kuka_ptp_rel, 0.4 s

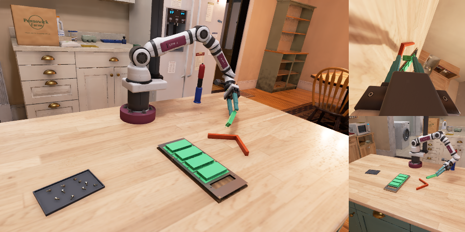R joints -75 62 78 -85 97 7, 292 339 92, 70 -53 -48, 54 -5 84, 33. Camera 863 -447 431, -73 56 -39, 58 81 9

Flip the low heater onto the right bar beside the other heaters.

PTP_REL {A1 1.77, A2 -2.39, A3 0.38, A4 4.15, A5 3.93, A6 37.88}
GRIP(22.8)
